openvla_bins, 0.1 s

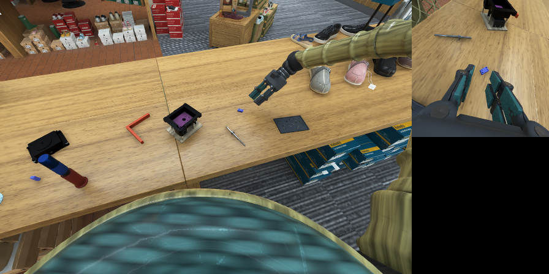R 255 -197 862, -66 63 42, -37 -75 55, 35. Base. Camera 662, 0 -59 -81

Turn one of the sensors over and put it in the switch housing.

118 129 125 128 112 106 80 128 128 128
